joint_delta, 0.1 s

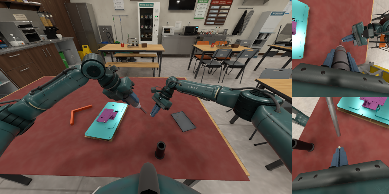R joints 83 22 -95 67 -57 74 -84, 502 -30 98, -30 49 -82, 85 52 0, 2. L joints 71 39 -56 116 80 -85 63, 452 70 240, 26 -45 -86, -18 -89 41, 36. Torso joints 344. Base. Camera 116 2 524, 79 2 -61, 2 -100 0

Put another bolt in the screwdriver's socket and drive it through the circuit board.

R500498503505505496515498 L494496500505490511507464 B500500500
